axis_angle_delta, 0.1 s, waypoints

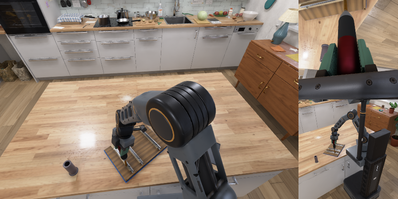R 369 266 206, -15 21 -97, -80 -61 0, 35. Base. Camera 23 161 829, 73 -5 -68, -7 -100 0

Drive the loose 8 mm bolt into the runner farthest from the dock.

position: 0.0 0.0 0.0; gripper: 0.0
base: 0.0 0.0 0.0
